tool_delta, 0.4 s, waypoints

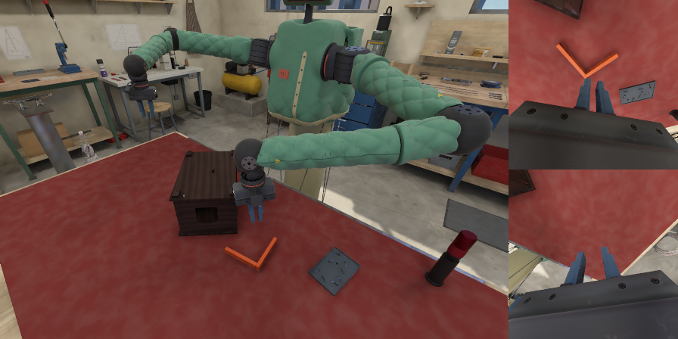R -489 392 1028, 1 100 0, -100 1 -8, 30. L 11 507 492, 8 99 -6, 98 -7 19, 11. Base. Camera 1434, 1 56 83, 100 -1 0

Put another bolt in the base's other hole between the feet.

R500500500500500500500 L452610577500449491500 B500500500
